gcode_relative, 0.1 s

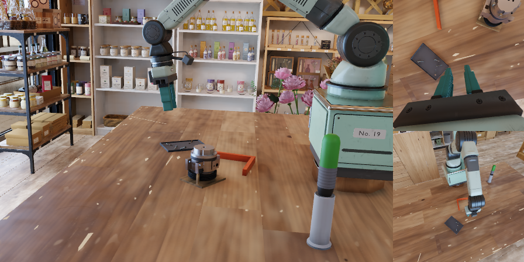R 531 -87 169, -19 3 -98, 13 99 0, 28. Camera 312 1167 430, 10 -96 -26, -99 -11 3

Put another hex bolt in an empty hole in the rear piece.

G91 G1 X4.7 Y-7.8 Z-1.7 A0.0 B-2.1 C5.9 S28.0
